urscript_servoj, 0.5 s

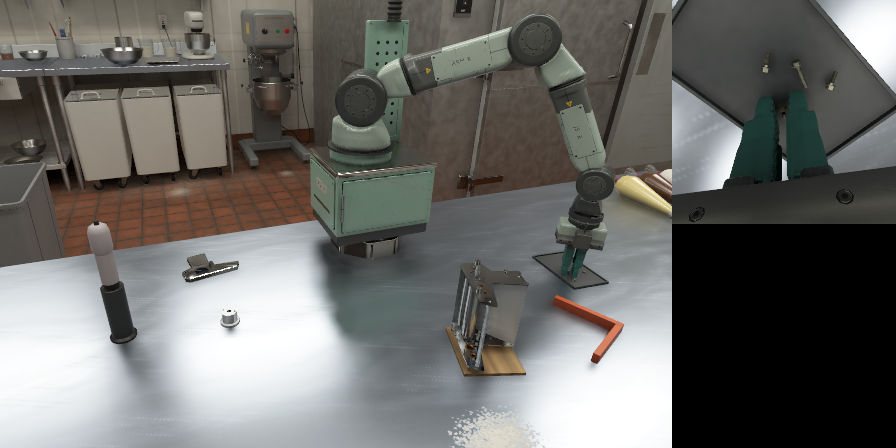R joints -60 64 -10 90 19 28 78, 317 383 15, 0 -1 -100, 65 76 -1, 11. Camera 975 -466 579, -84 32 -44, 35 94 1
servoj([-1.0439, 1.1136, -0.1792, 1.5730, 0.3403, 0.4894, 1.3689])
rq_move(225)

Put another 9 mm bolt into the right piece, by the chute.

servoj([-1.0510, 1.1105, -0.1796, 1.5767, 0.3419, 0.4892, 1.3737])
